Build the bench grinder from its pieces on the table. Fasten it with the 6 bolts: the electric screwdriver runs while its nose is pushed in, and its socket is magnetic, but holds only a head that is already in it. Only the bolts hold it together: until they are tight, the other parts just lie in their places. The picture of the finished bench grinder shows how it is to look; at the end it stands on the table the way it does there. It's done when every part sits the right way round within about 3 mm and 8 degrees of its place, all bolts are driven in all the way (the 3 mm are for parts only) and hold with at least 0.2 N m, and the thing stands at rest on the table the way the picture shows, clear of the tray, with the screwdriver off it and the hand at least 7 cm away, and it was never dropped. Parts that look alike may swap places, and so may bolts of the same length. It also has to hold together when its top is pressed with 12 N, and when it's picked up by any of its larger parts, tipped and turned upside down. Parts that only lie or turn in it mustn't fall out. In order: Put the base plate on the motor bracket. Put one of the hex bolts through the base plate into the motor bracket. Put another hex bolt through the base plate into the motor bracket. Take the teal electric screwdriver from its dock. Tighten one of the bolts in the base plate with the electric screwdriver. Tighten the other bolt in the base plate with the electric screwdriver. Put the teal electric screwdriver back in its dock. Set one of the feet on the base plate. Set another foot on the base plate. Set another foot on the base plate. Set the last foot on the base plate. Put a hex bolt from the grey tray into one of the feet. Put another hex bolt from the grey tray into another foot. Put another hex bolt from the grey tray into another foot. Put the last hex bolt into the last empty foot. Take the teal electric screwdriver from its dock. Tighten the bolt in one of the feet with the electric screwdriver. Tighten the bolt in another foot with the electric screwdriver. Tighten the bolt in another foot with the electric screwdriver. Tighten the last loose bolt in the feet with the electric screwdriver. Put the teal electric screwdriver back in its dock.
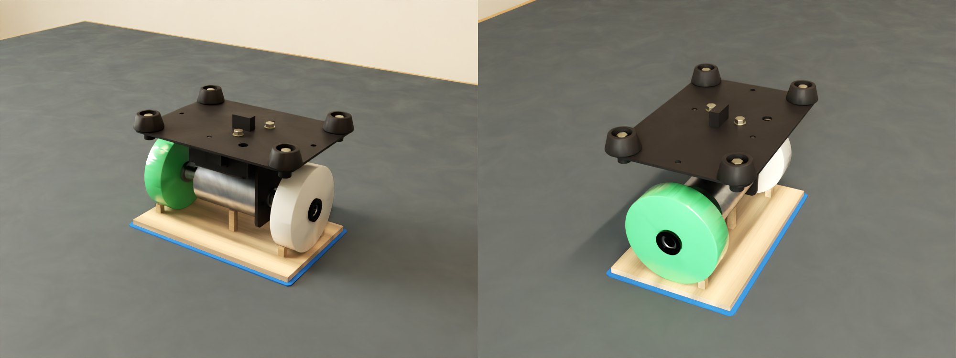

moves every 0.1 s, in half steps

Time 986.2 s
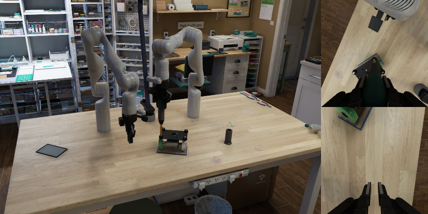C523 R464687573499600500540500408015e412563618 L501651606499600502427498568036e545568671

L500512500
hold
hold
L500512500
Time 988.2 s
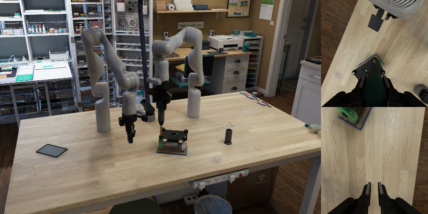C523 R464687573499600500540500408015e412563618 L501653606499600502427498568036e544568671

hold
hold
hold
hold
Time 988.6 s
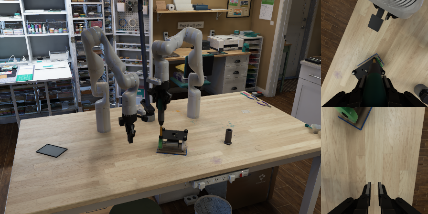C523 R464687573499600500540500408015e412563618 L501653606499600502427498568036e544568671

hold
hold
hold
hold
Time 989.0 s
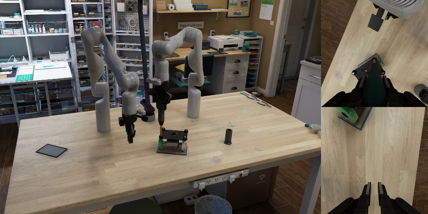C523 R464687573499600500540500408015e412563618 L501653606499600502427498568036e544568671

hold
hold
hold
hold
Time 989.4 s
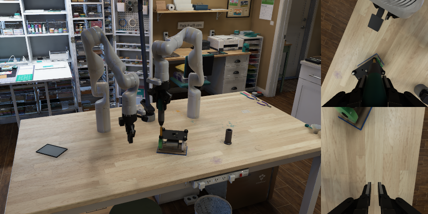C523 R464687573499600500540500408015e412563618 L501653606499600502427498568036e544568671

hold
hold
Le490496508
hold
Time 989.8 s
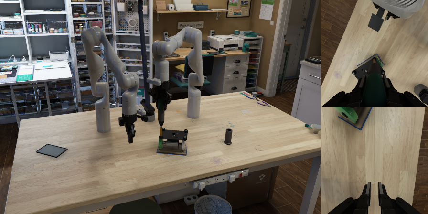C523 R464687573499600500540500408015e412563618 L501653606499600502427498568036e544568672

hold
hold
hold
L500512500
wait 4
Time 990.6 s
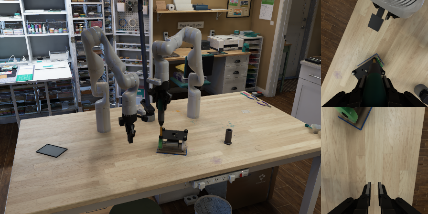C523 R464687573499600500540500408015e412563618 L501653606499600502427498568036e543567672

hold
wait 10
L501510502
L503498501
L509484501
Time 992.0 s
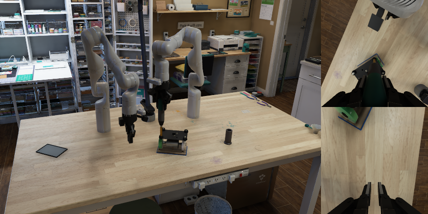C523 R464687573499600500540500408015e412563618 L501653606499600501427498568036e543567672

L520472502500506500500
L536462501500514500500
L566468497501528496500e548494499
L585490495501540497500e577498490
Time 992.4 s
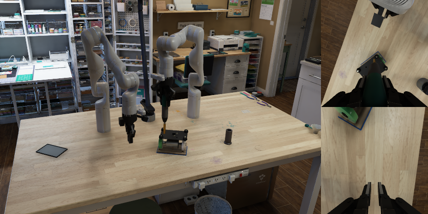C523 R464687573499600500540500408015e412563618 L508648606499600501435498576036e549565674

L590498494500542500500e592500491
L584494492501540502500e582504494
L580498493500540500500
L584502492502540499500
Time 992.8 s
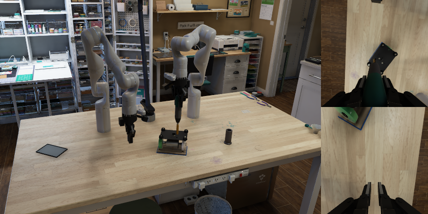C523 R464687573499600500540500408015e412563618 L527648604499600502461498592036e566565673

L570500494502534499500
L552498498500524500500
L528500501500514500500
L513498500
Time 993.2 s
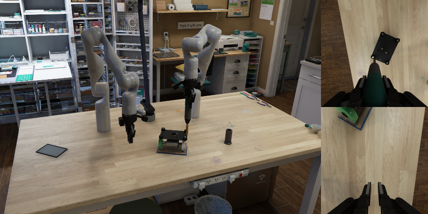C523 R464687573499600500540500408015e412563618 L538648604500600502479498598036e572565675

hold
hold
hold
hold
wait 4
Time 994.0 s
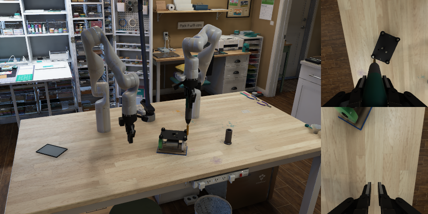C523 R464687573499600500540500408015e412563618 L538648604500600502479498598036e572565674

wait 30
L499498498
L494498494
L488500489
L484502489500498500500
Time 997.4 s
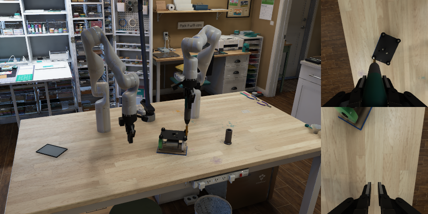C523 R464687573499600500540500408015e412563618 L537648602500600502479498598036e572566673

L489502491
hold
L497496499
L500498500
L500500500
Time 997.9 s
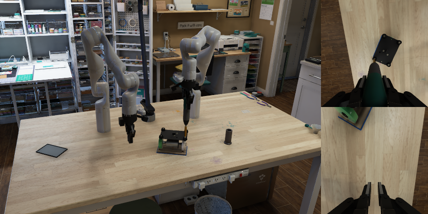C523 R464687573499600500540500408015e412563618 L535649601500600502478498598036e571567671

L500502500
L500502500
L500502500
L500502500
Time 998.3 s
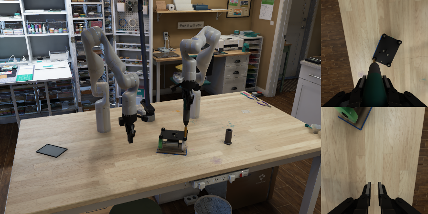C523 R464687573499600500540500408015e412563618 L535650601500600502478498598036e571567671

L500502500
hold
hold
hold
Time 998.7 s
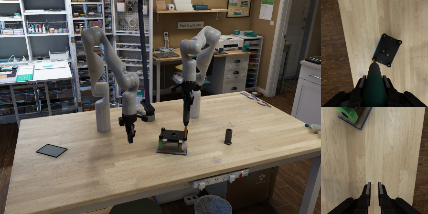C523 R464687573499600500540500408015e412563618 L535651601500600502478498598036e571567671

L498498501
hold
Le484492507
hold
hold
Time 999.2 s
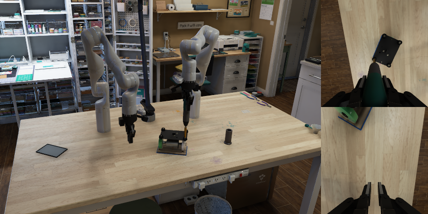C523 R464687573499600500540500408015e412563618 L535651601500600502478498598036e569566672

hold
L500498500
L500502500
L500506500
L500510500
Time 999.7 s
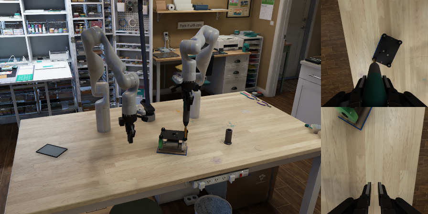C523 R464687573499600500540500408015e412563618 L535651601500600502478498598036e569566672

L500512500
hold
L501510502
hold
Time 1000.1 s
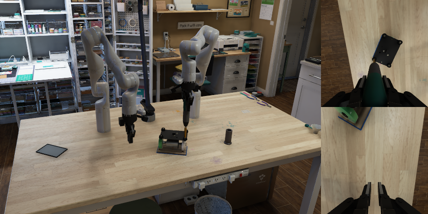C523 R464687573499600500540500408015e412563618 L535651601500600502478498598036e569566672

L500510500
hold
L500512500
hold
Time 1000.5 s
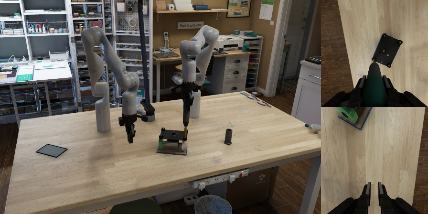C523 R464687573499600500540500408015e412563618 L535652601500600502478498598036e569566672

hold
L502512499
hold
hold
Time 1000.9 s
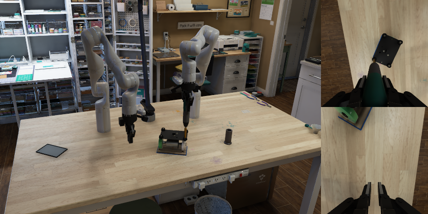C523 R464687573499600500540500408015e412563618 L535652602500600502478498598036e569566672

L500512500
hold
L500512500
L500512500
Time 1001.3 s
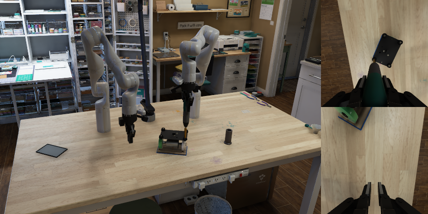C523 R464687573499600500540500408015e412563618 L535652602500600502478498598036e569566672

L500514500
hold
hold
L500514500
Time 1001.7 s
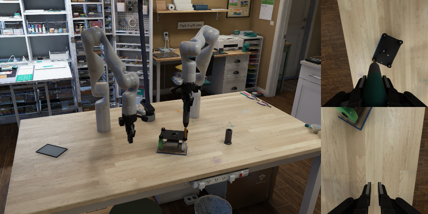C523 R464687573499600500540500408015e412563618 L535652602500600502478498598036e569566672

hold
L500514500
hold
hold
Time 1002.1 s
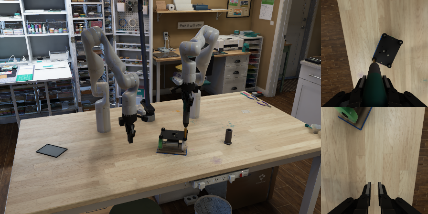C523 R464687573499600500540500408015e412563618 L535653601500600502478498598036e569566672

hold
hold
hold
hold
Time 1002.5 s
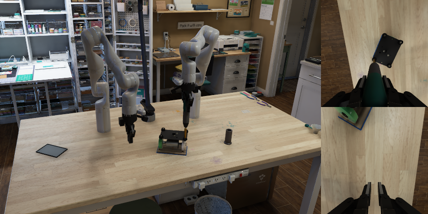C523 R464687573499600500540500408015e412563618 L535653601500600502478498598036e569566672

hold
hold
hold
hold
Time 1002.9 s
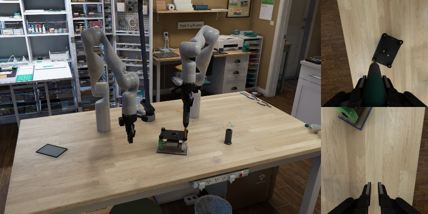C523 R464687573499600500540500408015e412563618 L535653601500600502478498598036e569566672

hold
hold
hold
hold
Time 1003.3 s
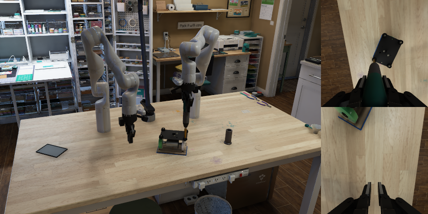C523 R464687573499600500540500408015e412563618 L535653601500600502478498597036e569566672

hold
hold
hold
Le474492511
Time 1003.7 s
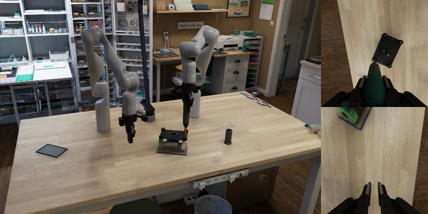C523 R464687573499600500540500408015e412563618 L535653601500600502478498597036e569566672

hold
L500510500
hold
hold
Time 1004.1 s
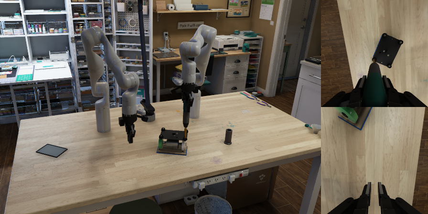C523 R464687573499600500540500408015e412563618 L535653601500600502478498598036e565565673

L502508499
L504496501
L507484502
L517472507
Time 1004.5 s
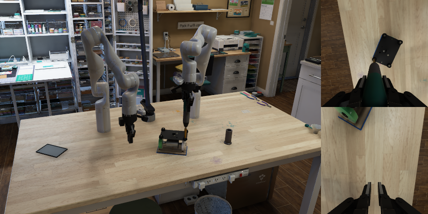C523 R464687573499600500540500408015e412563618 L536652602499600502478498598036e566565674

L532462513499498498500
L562470528501496497500
L581488541500494500500
L595498547500492500500
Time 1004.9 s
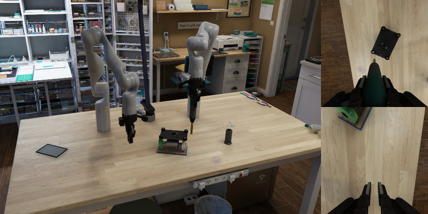C523 R464687573499600500540500408015e412563618 L547648607500600502476498597036e570561682

L593496547500494500500
L594500549502494499500
R500500500 L596498551500494500500
L594498549500494500500
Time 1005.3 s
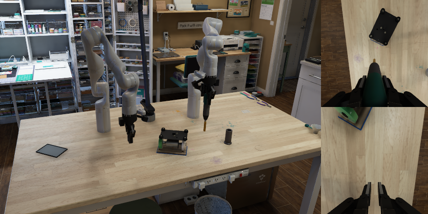C523 R464687573499600500540500408015e412563618 L567648617499600502471498596036e576556694

L594498549502494499500
L593498547502494499500
L595500547500492500500
L589504547500494500500
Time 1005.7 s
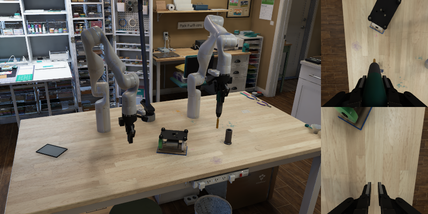C523 R464687573499600500540500408015e412563618 L586648627499600502467498594036e580553704

L581510543501496497500
L571514536
L561516531
L545514523
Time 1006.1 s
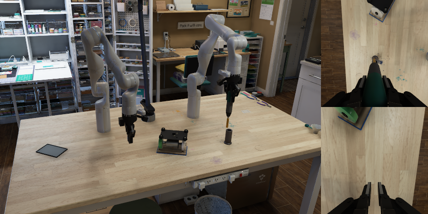C523 R464687573499600500540500408015e412563618 L601651635500600502465498594036e582552708

L531512517500500500500
L516506510
hold
hold
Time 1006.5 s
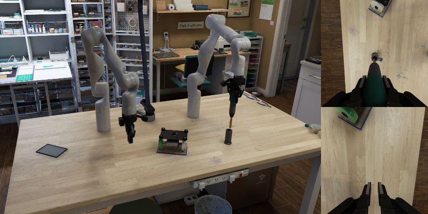C523 R464687573499600500540500408015e412563618 L606653637500600502465498594036e583552709

L499498498
hold
hold
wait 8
L498504501
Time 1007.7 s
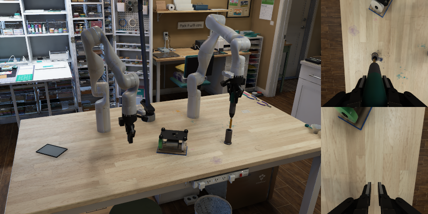C523 R464687573499600500540500408015e412563618 L606653637500600502465498594036e583552709

L496518501
L494536500
L494548500
L498552501
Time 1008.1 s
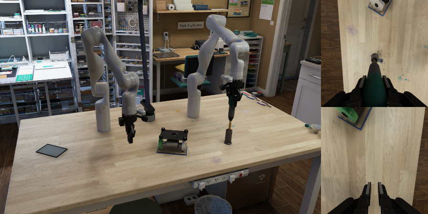C523 R464687573499600500540500408015e412563618 L605660637500600502465498594036e584553707

L501552502
L500552500
L498550501
L498542501
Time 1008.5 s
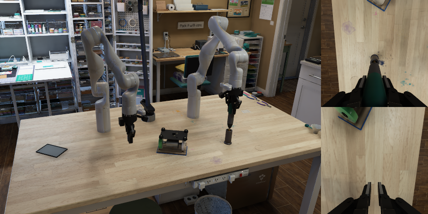C523 R464687573499600500540500408015e412563618 L605672637500600502465498594036e587555703

L500528500
L500518500
L500512500
L500508500
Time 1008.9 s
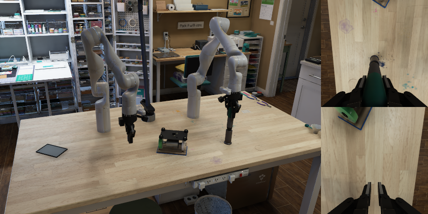C523 R464687573499600500540500408015e412563618 L605677637500600502465498594036e588556702

hold
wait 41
L500502500500500500516
hold
hold
